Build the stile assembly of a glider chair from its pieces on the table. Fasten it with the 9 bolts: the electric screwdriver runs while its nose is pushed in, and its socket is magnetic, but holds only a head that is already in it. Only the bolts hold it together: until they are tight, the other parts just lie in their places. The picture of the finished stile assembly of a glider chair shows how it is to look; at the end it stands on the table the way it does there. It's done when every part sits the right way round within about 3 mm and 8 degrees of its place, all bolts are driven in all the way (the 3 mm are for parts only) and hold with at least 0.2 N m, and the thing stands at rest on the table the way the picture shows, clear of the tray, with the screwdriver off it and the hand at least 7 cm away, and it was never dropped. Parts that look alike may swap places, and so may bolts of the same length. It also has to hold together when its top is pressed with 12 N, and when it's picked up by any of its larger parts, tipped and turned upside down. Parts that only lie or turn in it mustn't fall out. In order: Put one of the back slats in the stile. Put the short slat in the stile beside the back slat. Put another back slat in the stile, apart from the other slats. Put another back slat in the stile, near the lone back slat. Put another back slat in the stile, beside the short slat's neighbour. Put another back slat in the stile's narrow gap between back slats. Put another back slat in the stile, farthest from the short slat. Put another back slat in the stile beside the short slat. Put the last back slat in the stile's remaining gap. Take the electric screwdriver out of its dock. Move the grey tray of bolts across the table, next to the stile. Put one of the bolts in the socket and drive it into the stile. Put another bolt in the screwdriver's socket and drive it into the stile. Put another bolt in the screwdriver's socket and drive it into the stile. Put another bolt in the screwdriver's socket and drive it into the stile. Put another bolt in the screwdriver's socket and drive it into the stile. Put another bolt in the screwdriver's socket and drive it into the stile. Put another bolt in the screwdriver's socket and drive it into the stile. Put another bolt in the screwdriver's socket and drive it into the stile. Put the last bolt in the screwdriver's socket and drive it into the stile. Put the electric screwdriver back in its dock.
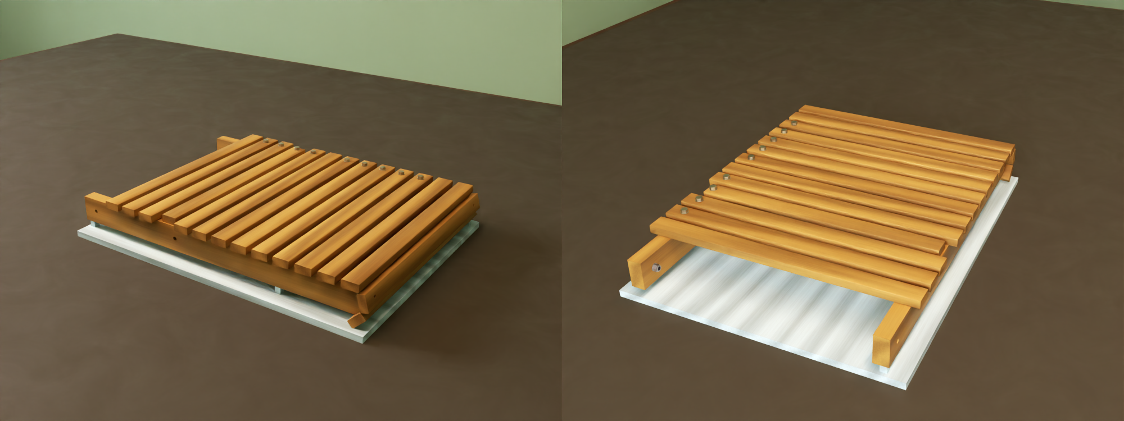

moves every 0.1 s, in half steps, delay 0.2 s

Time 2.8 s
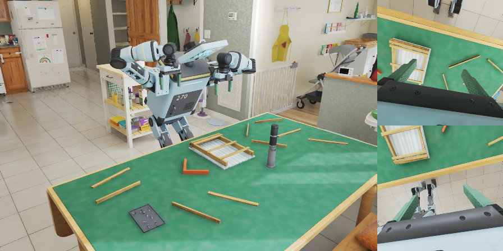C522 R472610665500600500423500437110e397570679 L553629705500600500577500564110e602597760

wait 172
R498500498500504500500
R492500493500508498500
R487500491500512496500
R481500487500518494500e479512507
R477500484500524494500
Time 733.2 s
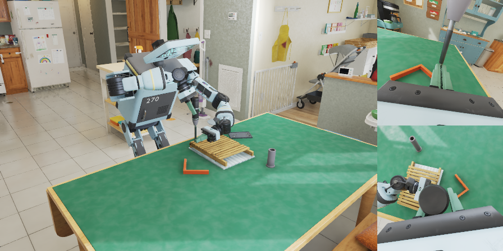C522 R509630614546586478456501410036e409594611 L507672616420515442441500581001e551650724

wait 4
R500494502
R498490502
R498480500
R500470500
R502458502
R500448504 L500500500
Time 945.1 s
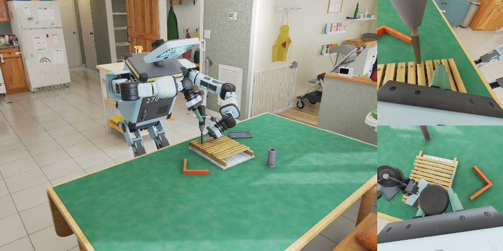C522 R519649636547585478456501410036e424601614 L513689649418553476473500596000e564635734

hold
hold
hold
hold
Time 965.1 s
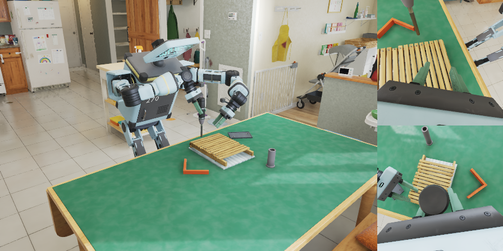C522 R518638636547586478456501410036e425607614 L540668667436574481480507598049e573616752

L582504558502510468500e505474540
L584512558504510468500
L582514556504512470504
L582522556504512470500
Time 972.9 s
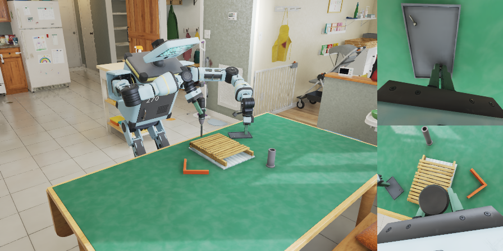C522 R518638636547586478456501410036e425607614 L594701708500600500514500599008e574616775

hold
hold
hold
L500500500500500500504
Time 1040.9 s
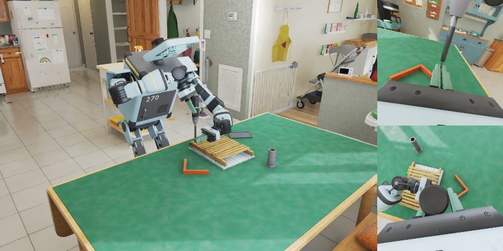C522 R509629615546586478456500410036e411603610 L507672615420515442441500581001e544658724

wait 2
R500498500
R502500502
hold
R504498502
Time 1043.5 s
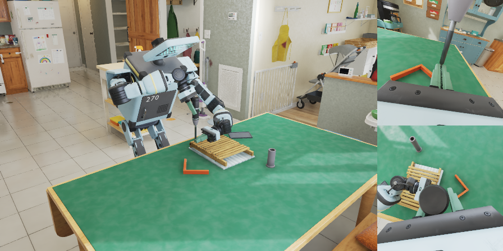C522 R509630615546586477456500410036e411603610 L507672615420515442441500581001e544658724

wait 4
Re510530501
hold
hold
hold
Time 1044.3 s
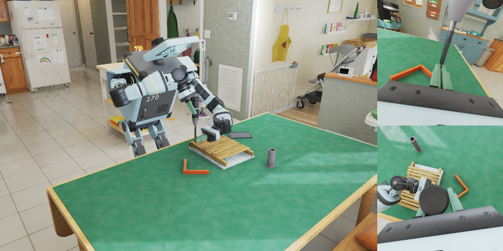C522 R509630615547585477456500410036e412607610 L507672615420515442441500581001e543657724

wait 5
R500500500500502500500
R500498500500508500500
R500498500500516500500
R500498500500524500500
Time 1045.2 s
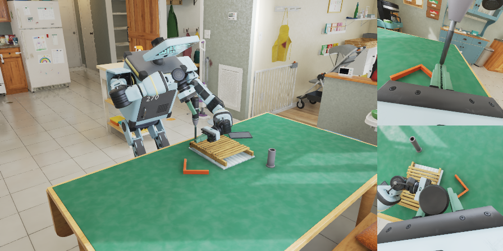C522 R509631615546586477455500411036e413607610 L507672615420515442441500581001e543657724

R498498500500530500500
R498498498500534500500
R498500498500536500500
R498500498500536500500
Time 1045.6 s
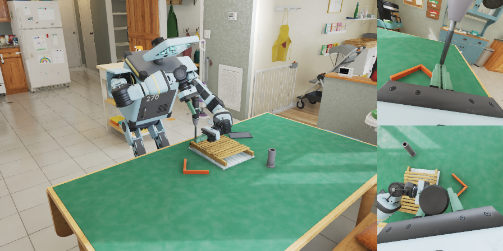C522 R509630614542586469441500419036e415606611 L507672615420515442441500581001e543657724

R498498498500536500500
R498496498500538500500
R498496498500538500500
R498498500500536500500
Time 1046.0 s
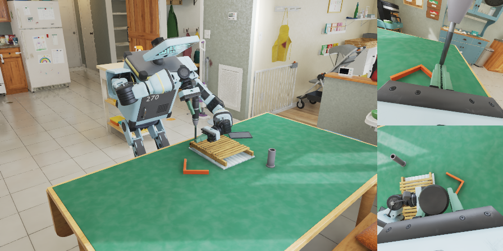C522 R509631614532586460422500438036e420604613 L507671615420515442441500581002e543657724

R496498500498536498500e523480512
R496498502498536498500e521468514
R498496500500536500500e523462516 Le506502502
R498496500500536500500e523462518
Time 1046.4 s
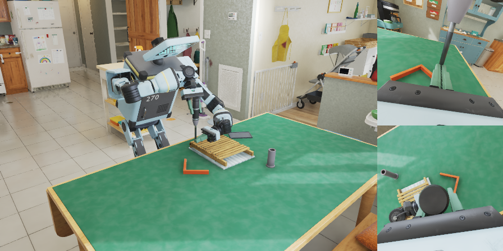C522 R508631613518586452406500465036e427600616 L507672615420515442441500581001e543657724

R498500500500536500500e523468518
R498492500498536498500e522464522 Le502500500
R496500502498536500500e522470522
R498498502498532500500e520474522
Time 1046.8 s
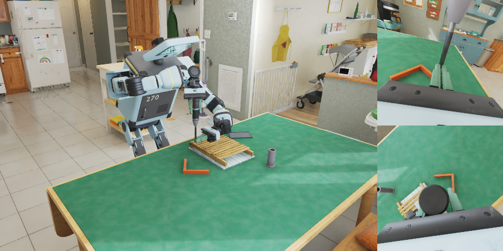C522 R508630613506586449401500489036e431594619 L507671615420515442441500581002e544656724

R500490500498526498500e517470519 Le500494500
hold
hold
hold
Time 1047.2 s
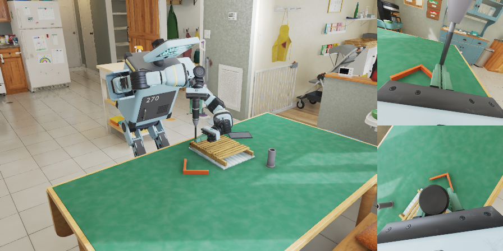C522 R507631613494586449401500512036e436588624 L507672615420515442441500581001e544658724

R500496500
hold
L500500502500500500515
L500502502500500500511
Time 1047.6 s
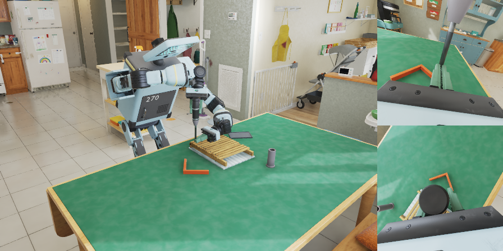C522 R507631613493586449401500514036e436588624 L507671615420515442441500581001e544657724

hold
R500496502500502500500
R500492502e502486506
R500484502 L506498506
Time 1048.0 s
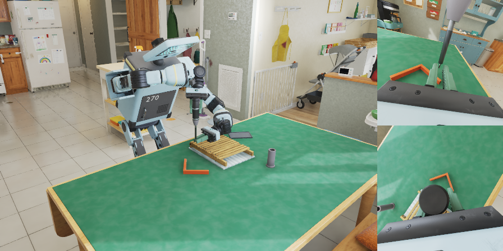C522 R507631613494585448401501514036e436588624 L507672616420515442441500581012e544657724

R500476502500498502500e497474508 L513498513502500498500
R501476508502490502500 L522502526504500494503e522494524
R503482518504478500500e486482499 L529508538507500488495
R504498534508462501500 L534524557513500481500
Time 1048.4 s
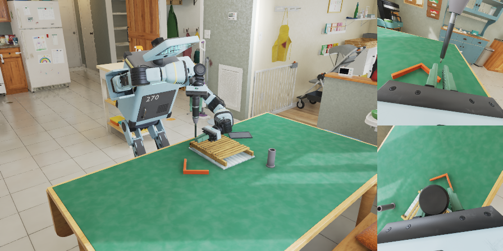C522 R507627613493585448401500513036e436584625 L509671617420516442441500581013e545657726

R506502551508446501500 L535520567518500473484
R507524563510432503500 L531534572522502470500
R511530567508424501500 L529534566522502470500
R511532569502420498500 L522538552518500475500
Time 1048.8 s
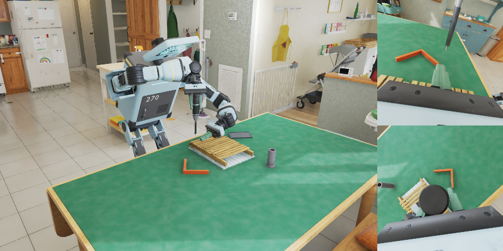C522 R508628622509588454402499480036e431583623 L516676630425535444440500580000e555654736

R511530571498420496500 L513536535511500485500
R509532569496426494500 L505532518507502490500
R508534559494436494500 L498524506
R505534542494452494500 L496516500
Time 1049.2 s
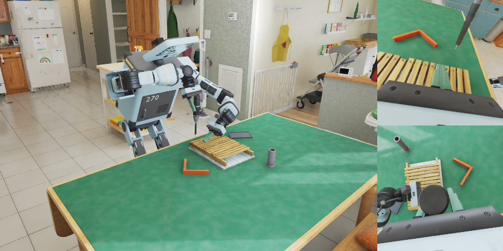C522 R511636639537588469434501425036e424590617 L520685640432553450441500581000e561649744

R502532526496470496500 L498508498
R501524514498486498500 L498504498
R502516504
R500508500
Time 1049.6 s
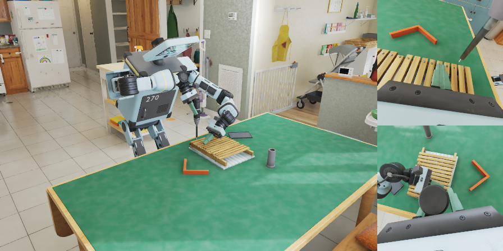C522 R512643645546586477455500411036e422594615 L520687640432553450441500581000e561649744

R500502500500500500500
hold
hold
hold
hold
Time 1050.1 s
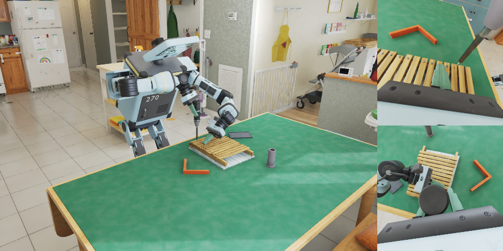C522 R512644645546586477456500410036e422596615 L519687640432553450441500581000e561650744

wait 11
R498498500
R498504500 L500502500
R498510500e496500500 L500504500
R498516500500500498500 L500506500
R500516500 L500506498
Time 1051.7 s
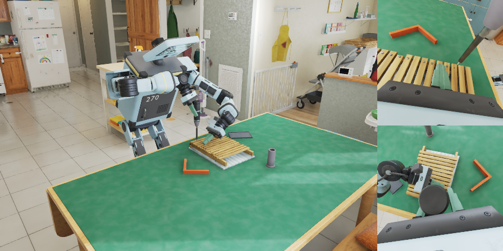C522 R512645645546586477456500410036e422596615 L520687640432553450441500581000e561650744

R500514500 L500506498
R500506500 L500504500
hold
hold
